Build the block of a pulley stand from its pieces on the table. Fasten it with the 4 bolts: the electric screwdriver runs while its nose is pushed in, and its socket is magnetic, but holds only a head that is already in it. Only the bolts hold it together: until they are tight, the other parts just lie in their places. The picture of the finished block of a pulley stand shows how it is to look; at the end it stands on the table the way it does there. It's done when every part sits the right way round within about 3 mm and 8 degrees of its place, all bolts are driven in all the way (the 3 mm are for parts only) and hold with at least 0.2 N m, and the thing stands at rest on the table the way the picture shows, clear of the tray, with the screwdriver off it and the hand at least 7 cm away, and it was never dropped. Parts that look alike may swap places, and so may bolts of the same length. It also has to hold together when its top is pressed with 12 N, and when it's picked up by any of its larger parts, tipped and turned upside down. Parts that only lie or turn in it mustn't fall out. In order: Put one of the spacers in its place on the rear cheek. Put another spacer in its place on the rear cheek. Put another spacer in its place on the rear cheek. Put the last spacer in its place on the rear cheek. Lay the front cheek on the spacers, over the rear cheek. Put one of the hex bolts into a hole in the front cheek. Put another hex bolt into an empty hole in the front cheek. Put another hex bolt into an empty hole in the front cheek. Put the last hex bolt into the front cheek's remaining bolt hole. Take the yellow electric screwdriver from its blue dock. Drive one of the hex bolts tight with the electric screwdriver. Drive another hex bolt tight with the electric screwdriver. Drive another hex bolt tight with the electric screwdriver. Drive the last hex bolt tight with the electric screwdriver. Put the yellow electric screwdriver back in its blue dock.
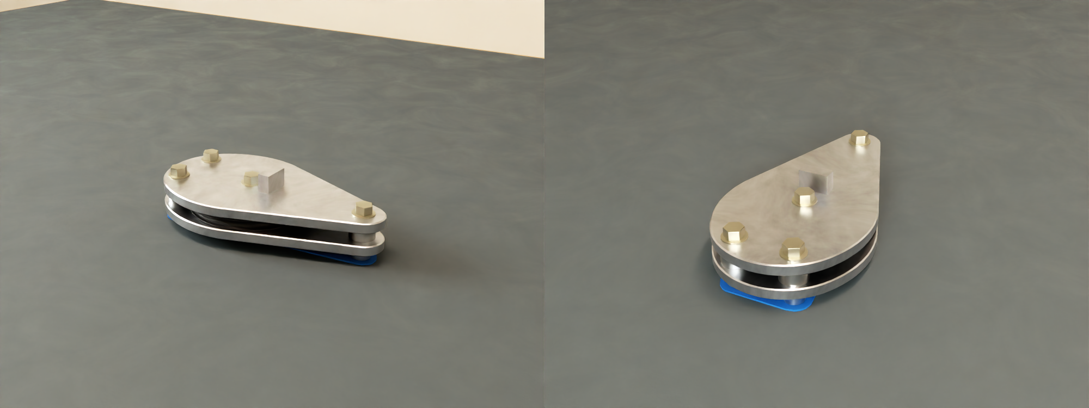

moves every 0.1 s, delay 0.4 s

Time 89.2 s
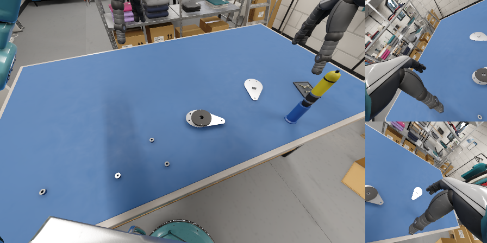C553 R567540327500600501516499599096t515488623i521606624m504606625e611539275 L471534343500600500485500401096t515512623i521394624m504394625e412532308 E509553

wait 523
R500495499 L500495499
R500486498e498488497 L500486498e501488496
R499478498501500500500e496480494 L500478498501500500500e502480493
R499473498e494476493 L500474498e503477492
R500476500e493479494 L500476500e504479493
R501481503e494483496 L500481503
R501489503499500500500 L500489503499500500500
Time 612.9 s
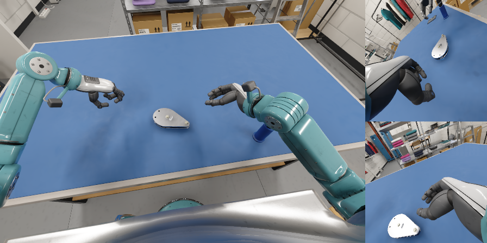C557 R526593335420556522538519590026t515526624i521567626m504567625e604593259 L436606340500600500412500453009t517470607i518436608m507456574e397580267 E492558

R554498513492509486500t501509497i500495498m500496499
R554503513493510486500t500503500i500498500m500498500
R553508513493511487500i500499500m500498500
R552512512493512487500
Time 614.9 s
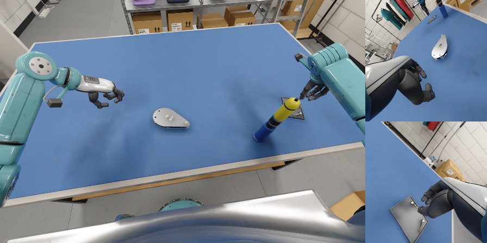C557 R633615356499600501599501511015t515531624i521562625m504562625e615571279 L436606340500600500412500453009t517470607i518436608m507456574e397580267 E492558

hold
hold
hold
hold
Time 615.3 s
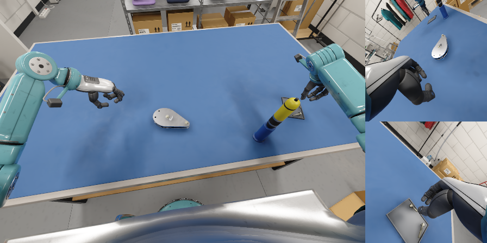C557 R635616356501600500600499508015t515531624i521562625m504562625e614571281 L436606340500600500412500453009t517470607i518436608m507456574e397580267 E492558

hold
R499502501
R499507504500501500500
R498512508
R498515510500502500500
R498515509
R499513505
R499510502
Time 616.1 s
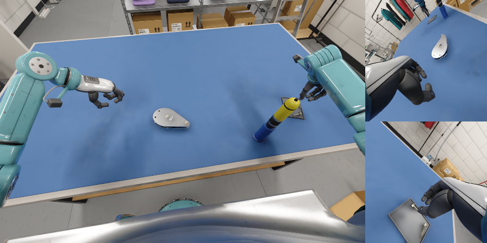C557 R634618357500600500600499507015t515531624i521562625m504562625e613571282 L436606340500600500412500453009t517470607i518436608m507456574e397580267 E492558

R500509500
R500507500
hold
hold
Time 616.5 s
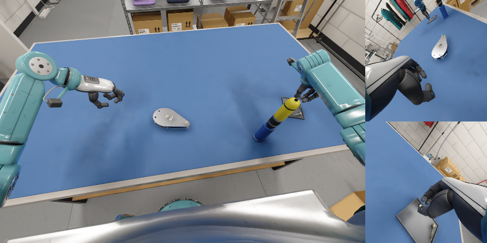C557 R634623360500600500600500506015t515531624i521562625m504562625e608573285 L436606340500600500412500453009t517470607i518436608m507456574e397580267 E492558

Rt500504500i500498500m500498500
Rt500506500i500495500m500496500
Rm500495500
Rt500501500i500499500m500501500
Rt500504499i500498499m500499500
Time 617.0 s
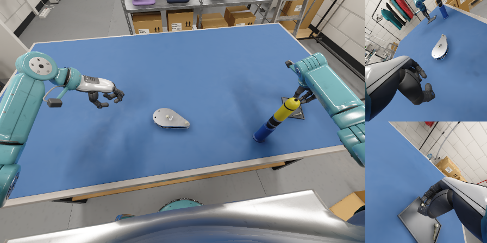C557 R634626360501600500600499506015t515531624i521562625m504562625e608574285 L436606340500600500412500453009t517470607i518436608m507456574e397580267 E492558

Rt500504499i500498499
hold
hold
Ri500499500
